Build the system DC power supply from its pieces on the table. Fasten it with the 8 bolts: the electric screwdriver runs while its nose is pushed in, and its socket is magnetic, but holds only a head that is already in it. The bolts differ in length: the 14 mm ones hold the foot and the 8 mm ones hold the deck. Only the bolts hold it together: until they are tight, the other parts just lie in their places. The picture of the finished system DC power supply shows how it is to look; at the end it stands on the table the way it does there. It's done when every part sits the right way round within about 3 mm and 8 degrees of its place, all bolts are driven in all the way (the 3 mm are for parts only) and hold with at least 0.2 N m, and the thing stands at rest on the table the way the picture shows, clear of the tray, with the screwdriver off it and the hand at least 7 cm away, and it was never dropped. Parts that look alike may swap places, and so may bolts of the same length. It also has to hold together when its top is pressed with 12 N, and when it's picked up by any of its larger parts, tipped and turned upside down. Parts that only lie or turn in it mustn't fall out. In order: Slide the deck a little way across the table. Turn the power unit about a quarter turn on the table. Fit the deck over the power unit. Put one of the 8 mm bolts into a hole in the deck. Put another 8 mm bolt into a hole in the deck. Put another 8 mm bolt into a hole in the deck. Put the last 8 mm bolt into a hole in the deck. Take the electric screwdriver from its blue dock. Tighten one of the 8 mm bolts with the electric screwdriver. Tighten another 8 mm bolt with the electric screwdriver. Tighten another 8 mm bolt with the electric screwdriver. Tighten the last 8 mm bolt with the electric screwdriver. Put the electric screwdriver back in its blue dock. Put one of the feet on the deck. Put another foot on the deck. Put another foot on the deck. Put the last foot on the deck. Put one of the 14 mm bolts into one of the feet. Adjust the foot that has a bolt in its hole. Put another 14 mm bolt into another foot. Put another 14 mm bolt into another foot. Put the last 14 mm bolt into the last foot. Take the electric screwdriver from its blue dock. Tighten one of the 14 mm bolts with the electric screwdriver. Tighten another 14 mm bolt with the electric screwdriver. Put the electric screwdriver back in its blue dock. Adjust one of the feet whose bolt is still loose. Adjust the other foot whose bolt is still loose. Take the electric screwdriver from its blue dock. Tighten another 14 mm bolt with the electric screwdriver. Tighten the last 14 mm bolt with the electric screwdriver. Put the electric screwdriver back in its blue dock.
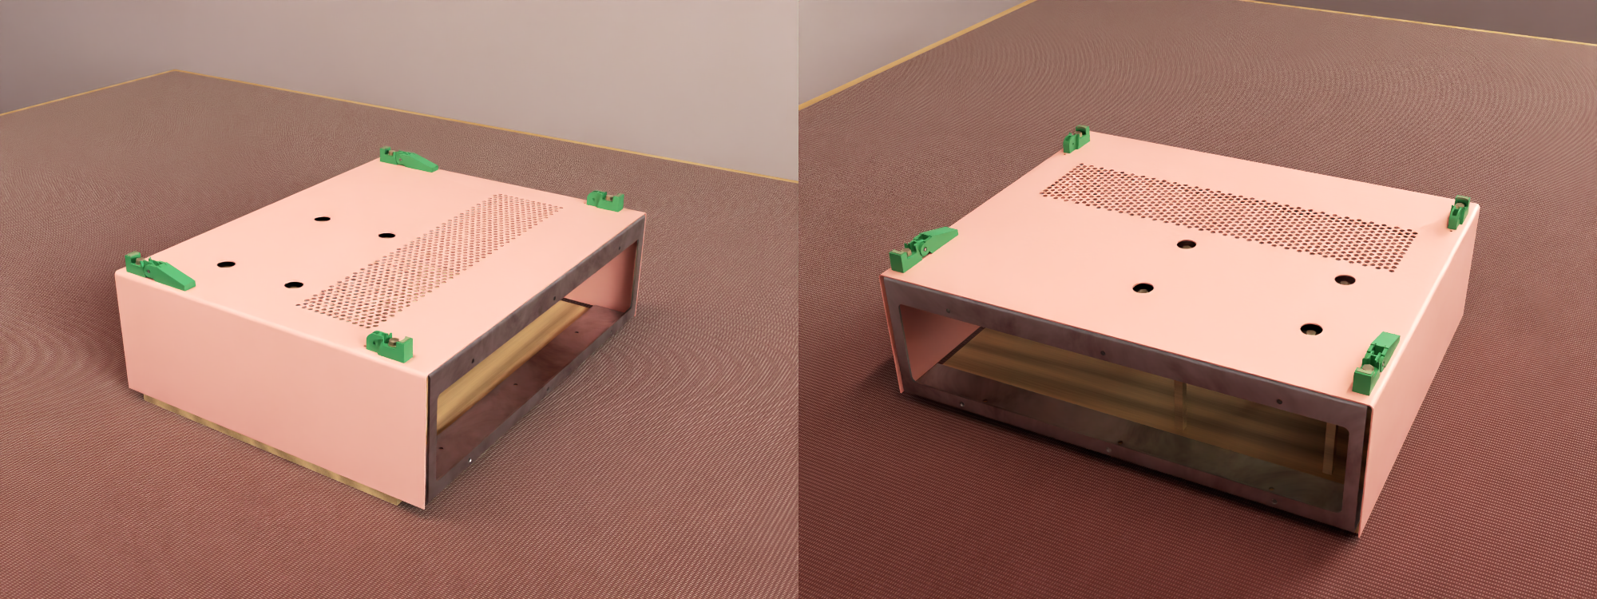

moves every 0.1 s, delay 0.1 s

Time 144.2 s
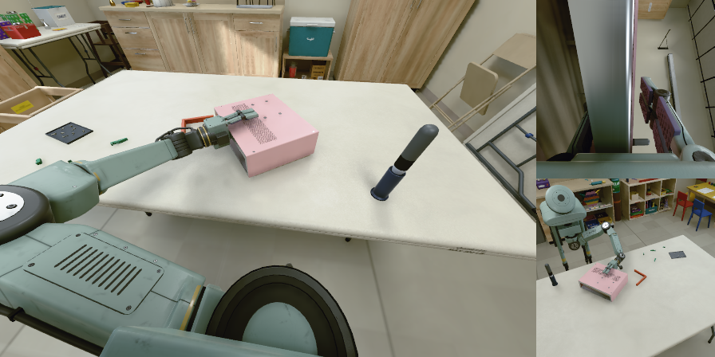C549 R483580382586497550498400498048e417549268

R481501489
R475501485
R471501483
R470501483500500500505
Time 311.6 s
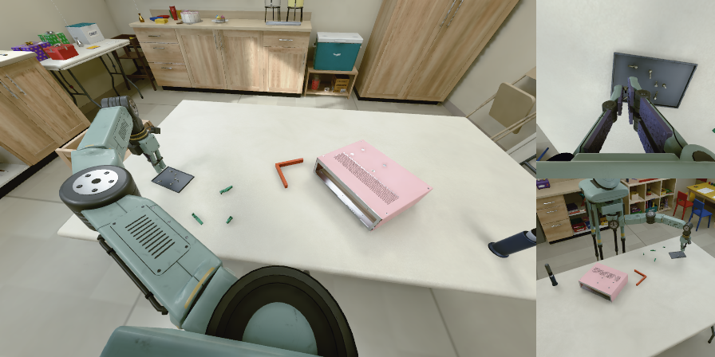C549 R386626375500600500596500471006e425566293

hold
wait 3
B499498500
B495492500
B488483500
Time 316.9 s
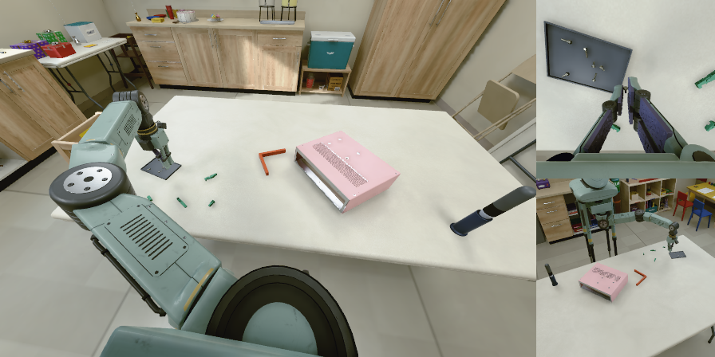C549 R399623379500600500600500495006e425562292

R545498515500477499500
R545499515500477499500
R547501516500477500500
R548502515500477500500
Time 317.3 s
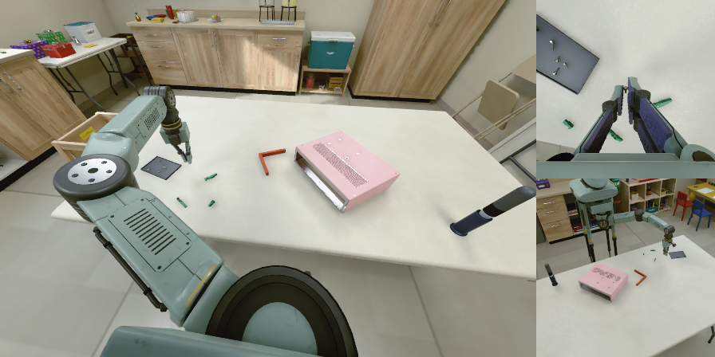C549 R419623386500600500596501529006e428560296

R546501514500477499500
R545500513500477499500
R546500512500477500500
R546500511500477500500
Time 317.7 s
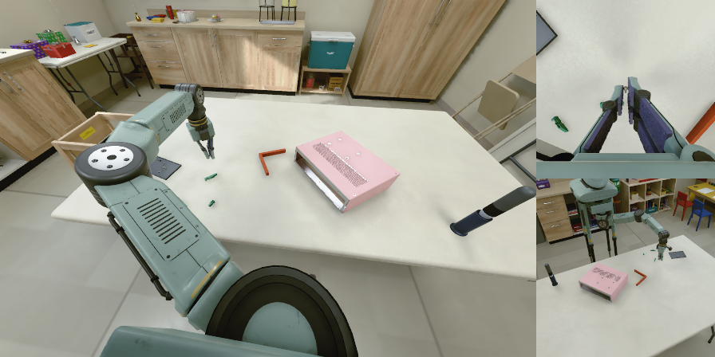C549 R440623392500600500580500560006e433558302

R548500512500476499500
R546500513500477499500
R546499514500478500500
R546498513500477500500
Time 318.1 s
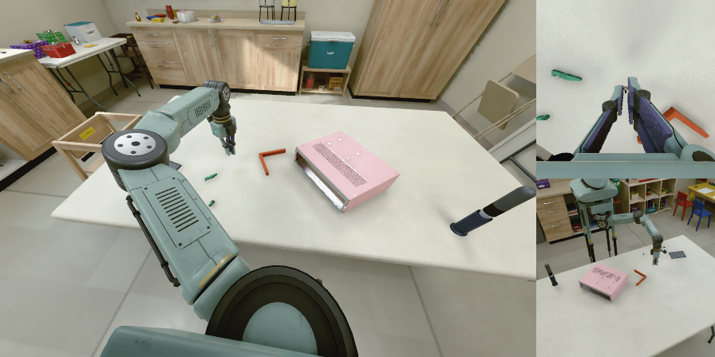C549 R461623397500600499554500584006e441556310

R546499513500477500500
R546500514501477500500
R545500515501477500500
R545500515500477500500
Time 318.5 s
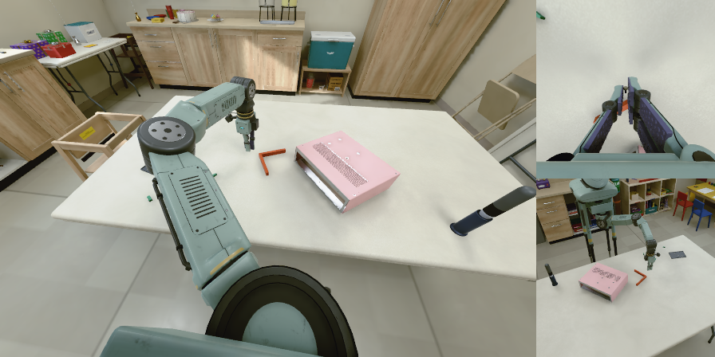C549 R481623404500600500521500598006e452555318

R546501515500477500500
R546502514500477499500
R541503513501479499500
R534505511501482500500
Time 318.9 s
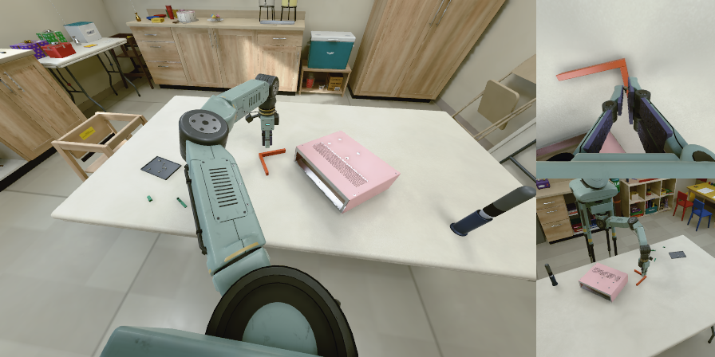C549 R501624410501600500486500599006e467557326

R524506507500487500500
R515506504500492500500
R506504502501496500500
hold
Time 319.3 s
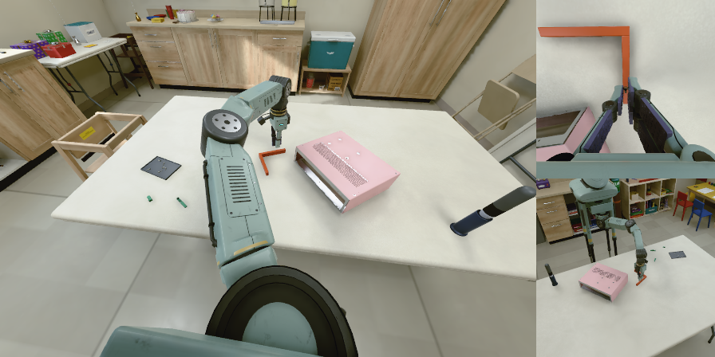C549 R508626412500600500472500596006e473559329

R500500500
R500500500500500500500
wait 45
R500503499
R499509498500501500500
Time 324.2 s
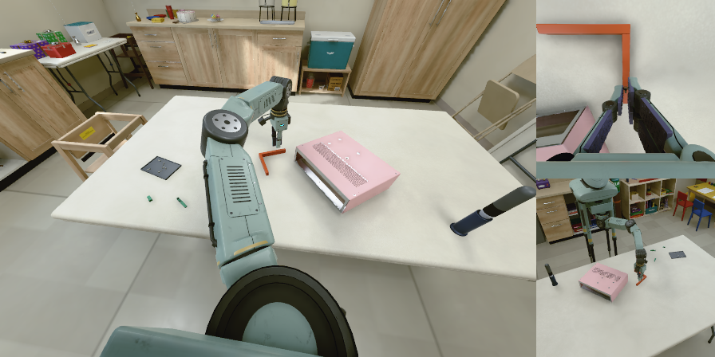C549 R508626412500600500472500596006e473559329

R498513498500502500500
R498513498500502500500
R499511498500502500500
R499508499
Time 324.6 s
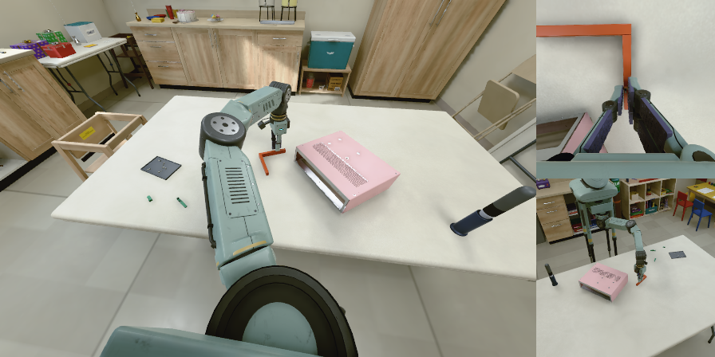C549 R508632411500600500475500597006e471561329

hold
R500502501500500500508
hold
R500502500
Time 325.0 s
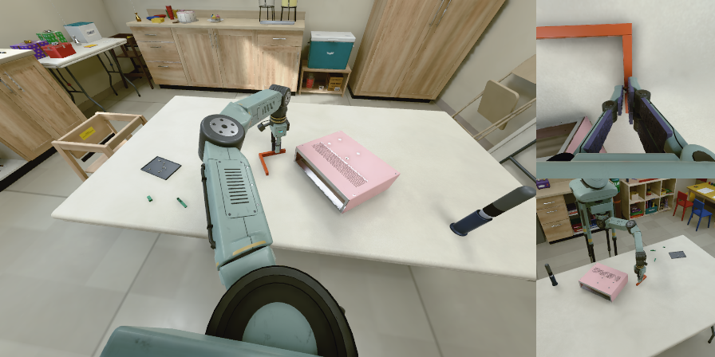C549 R508633411500600500475500597007e471561329

hold
hold
hold
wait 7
R499498501500502500500
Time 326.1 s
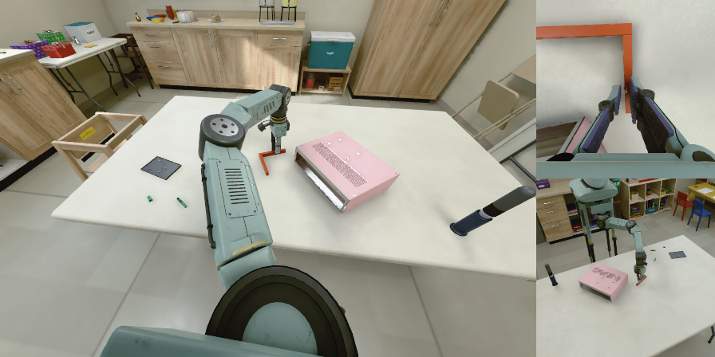C549 R508633411500600500475500597014e471561329

R499494501500506500500
R500492500500513500500
R499494499500520500500
R499497500500526500500
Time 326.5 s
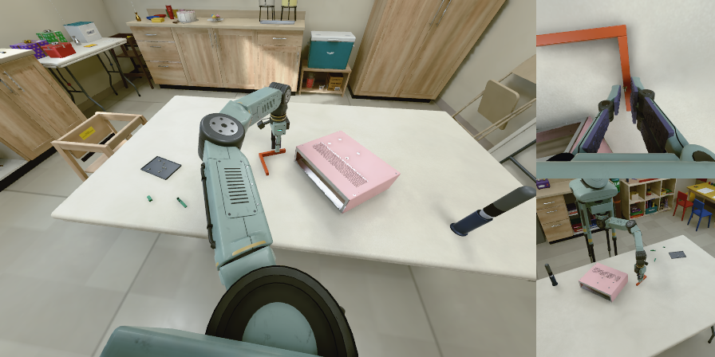C549 R508630411500600500490500599014e471560329

R499499500500528500500
R499499499500530500500
R498499499500531500500
R499500500500531500500
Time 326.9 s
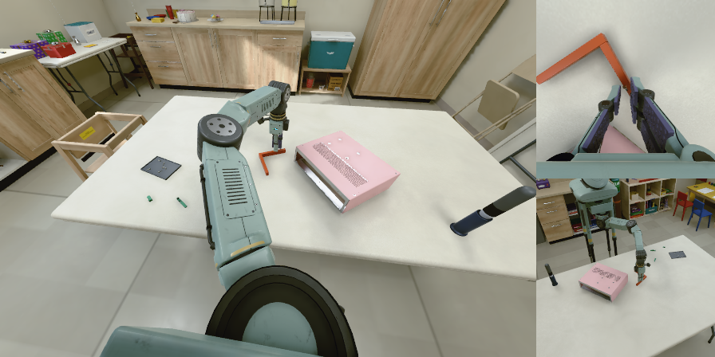C549 R507629411500600500533500594014e470561328

R500500500500531500500
R500500500500531500500
R499500500500531500500
R499500500500531501500
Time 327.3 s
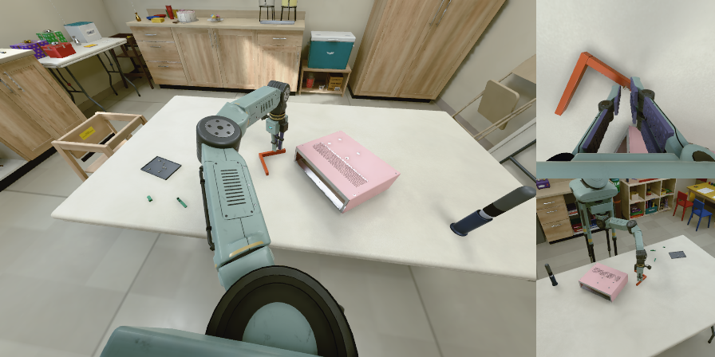C549 R507629411501600500573500568014e469562328

R500499500500531501500
R501500500500531500500
R500500500500531500500
R499500500500531500500
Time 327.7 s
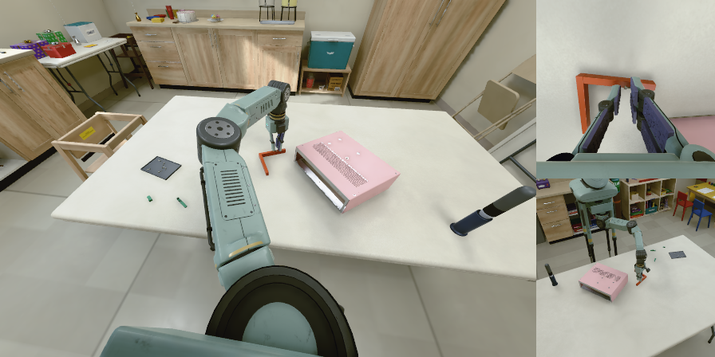C549 R506629411500600500596500527014e469563329

R500500500500531500500
R500500500500531500500
R500500500500532500500
R500500500500531500500
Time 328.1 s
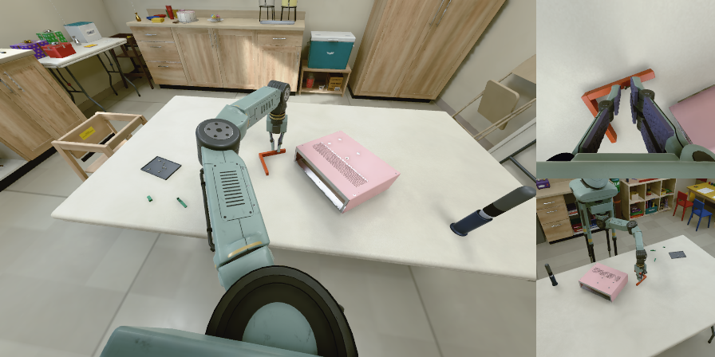C549 R506629411500600500598500479014e469564329

R500500500500531500500
R500500500500531500500
R499500500500531499500
R499500500502530497500
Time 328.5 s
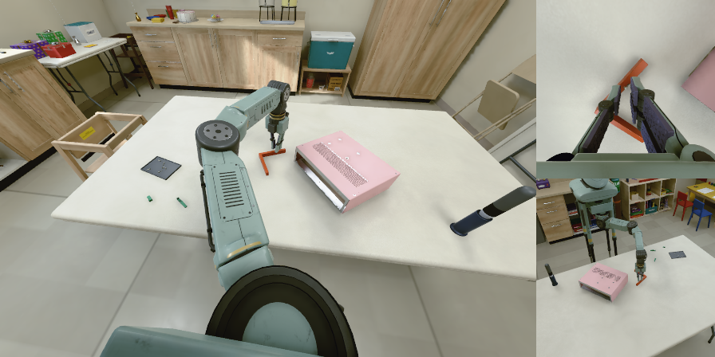C549 R506629411500600500577500437014e469565329

R499500500504530494500
R499501499506526488500
R498501500509522482500
R497501500511515477500
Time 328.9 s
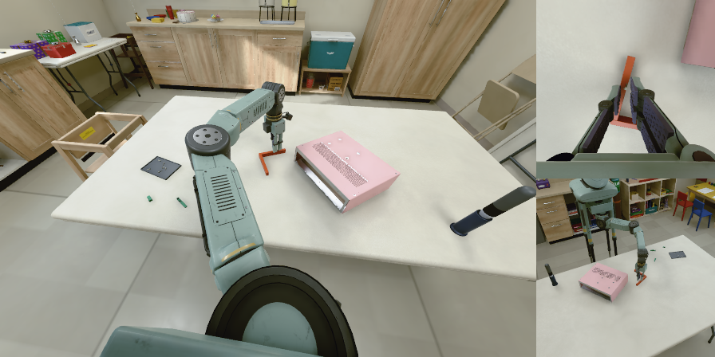C549 R506630411514599505544498410014e458569324

R497501499511509473500
R497502499510506471500
R496503499510504470500
R495503498510502469500
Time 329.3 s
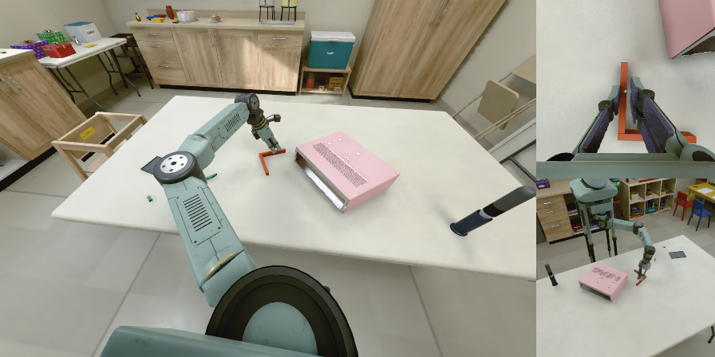C549 R505630410553583516530499405014e442585313

R494503498510501469500
R495503499509501470500
R494504499509501470500
R495505498507500476500
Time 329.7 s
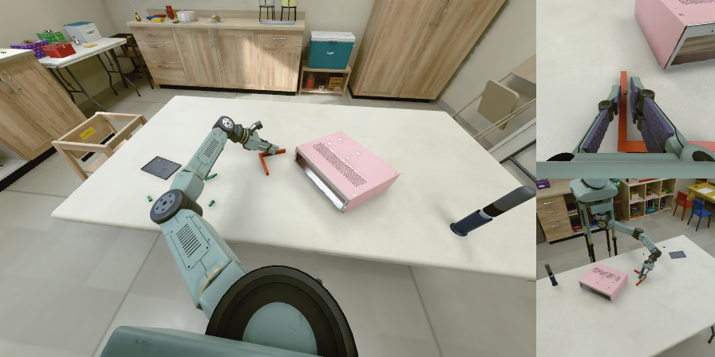C549 R502631410584548525528501404014e441608304

R496504498504500482500
R498501499503500489500
R500501500
hold
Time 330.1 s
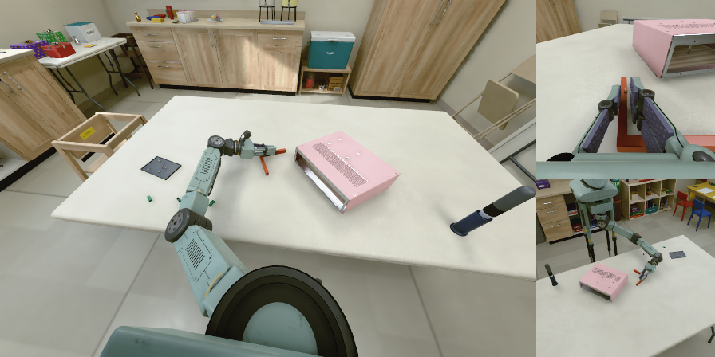C549 R501632409593526528528501404014e443616302

hold
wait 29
R501500500500500500503
R504501500500500500503
R507502501500500500496
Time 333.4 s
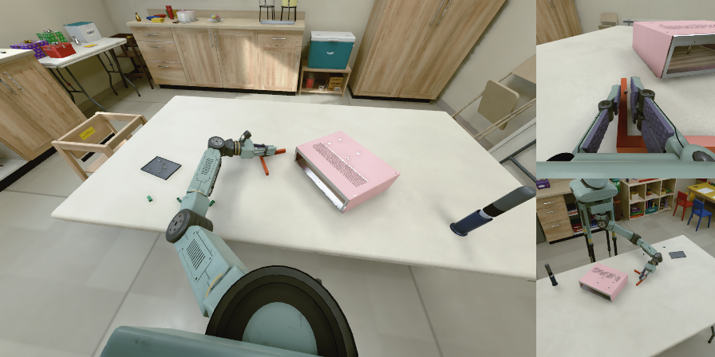C549 R501632409593526527528501404017e444616302

R506503501
R504502501
R502501501500500500497
R500502500
